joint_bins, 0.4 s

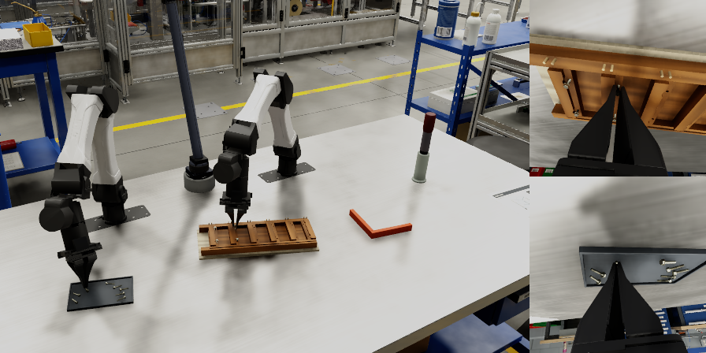R joints -36 -2 133 23 73 -33, 327 -457 17, 51 0 -86, -2 100 -1, 2. L joints 53 29 86 51 93 23, 306 -36 44, 20 -16 -97, 50 87 -4, 6. Camera 1417 -640 873, -75 47 -48, 52 85 2

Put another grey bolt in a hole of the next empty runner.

135 119 118 149 131 131 0 129 128 128 127 129 129 72
